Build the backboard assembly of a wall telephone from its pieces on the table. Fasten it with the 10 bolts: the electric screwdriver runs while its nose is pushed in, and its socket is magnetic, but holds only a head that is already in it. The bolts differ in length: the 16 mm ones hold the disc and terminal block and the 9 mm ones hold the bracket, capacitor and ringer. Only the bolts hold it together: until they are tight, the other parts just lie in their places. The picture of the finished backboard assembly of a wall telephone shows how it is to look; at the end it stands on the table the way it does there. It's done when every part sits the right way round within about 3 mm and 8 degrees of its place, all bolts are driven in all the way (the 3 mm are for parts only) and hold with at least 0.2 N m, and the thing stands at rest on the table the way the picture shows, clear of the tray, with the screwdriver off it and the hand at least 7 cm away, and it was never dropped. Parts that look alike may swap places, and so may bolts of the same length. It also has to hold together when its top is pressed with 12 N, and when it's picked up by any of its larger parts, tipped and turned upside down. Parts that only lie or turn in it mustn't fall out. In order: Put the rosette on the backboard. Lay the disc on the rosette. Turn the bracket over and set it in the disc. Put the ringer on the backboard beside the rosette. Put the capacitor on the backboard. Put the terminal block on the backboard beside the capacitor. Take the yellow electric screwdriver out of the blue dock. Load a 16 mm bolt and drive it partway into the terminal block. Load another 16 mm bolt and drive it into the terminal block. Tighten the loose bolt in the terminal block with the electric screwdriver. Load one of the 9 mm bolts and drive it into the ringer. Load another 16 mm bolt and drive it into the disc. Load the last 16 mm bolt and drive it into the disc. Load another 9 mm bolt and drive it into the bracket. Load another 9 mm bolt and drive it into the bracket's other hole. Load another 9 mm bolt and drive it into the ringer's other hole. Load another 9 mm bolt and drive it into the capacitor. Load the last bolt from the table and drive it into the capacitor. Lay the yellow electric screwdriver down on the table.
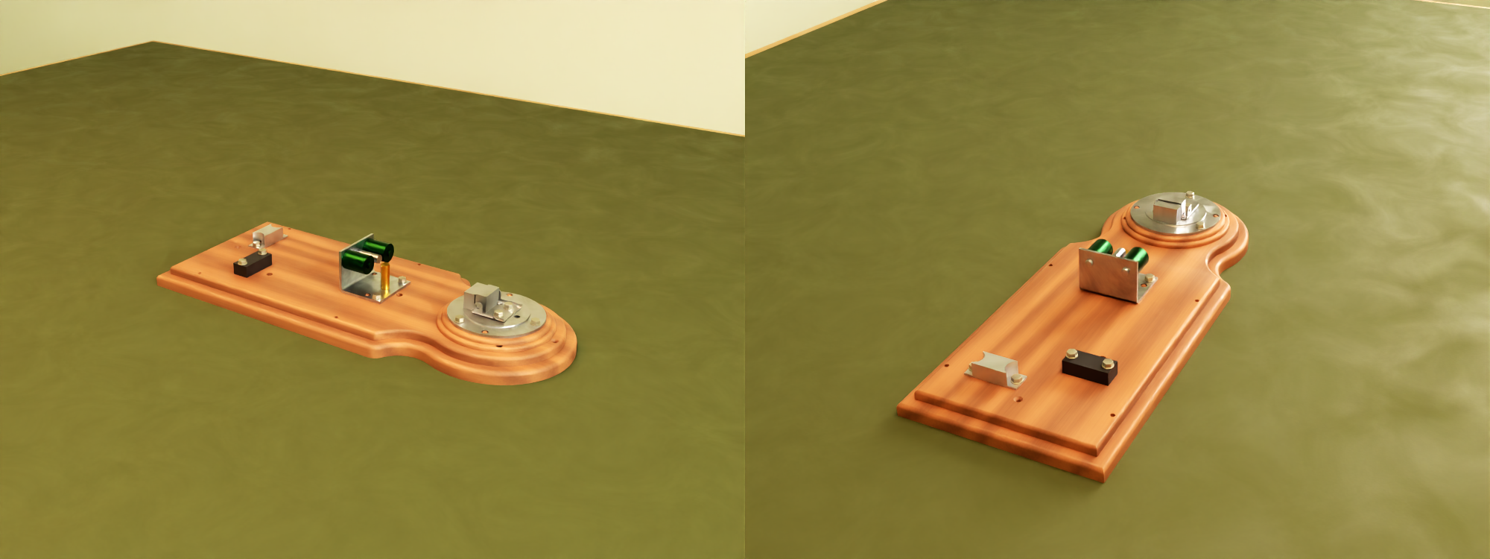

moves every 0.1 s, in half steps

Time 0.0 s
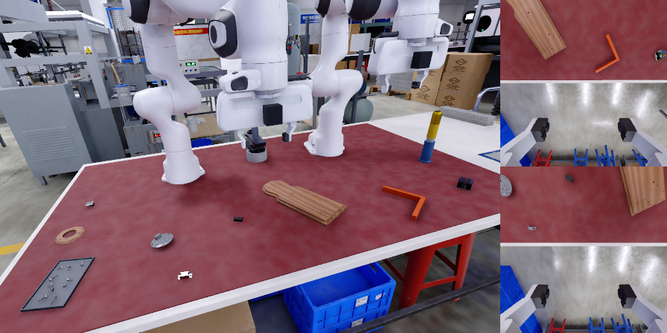C526 R505550380500600500596500527080e435469474 L596533420500600500596500527080e591464539

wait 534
R498500500 L500500502
R488504503 L503500510
R472510506500500500465 L505500524
R451520511 L508500542
R429526516 L511498559
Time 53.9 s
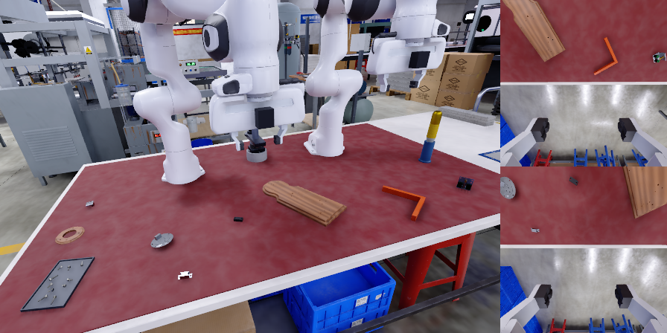C526 R500552382500600500596500527066e433468476 L597533425500600500596500527080e590464544

R411532517 L514498577
R405536516 L517502587
R403538516 L517504581
R403536518 L514502567
R407534517 L509498548
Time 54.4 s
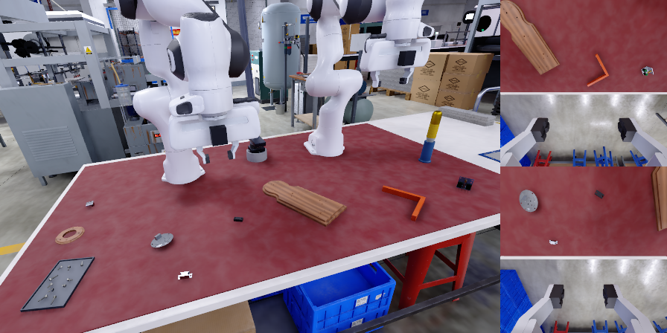C526 R475561386500600500596500527045e425465485 L600533445500600499596500527080e588466564

R409534517 L506498530
R407534519
R401534520
R399536518 L500498500
R399538520
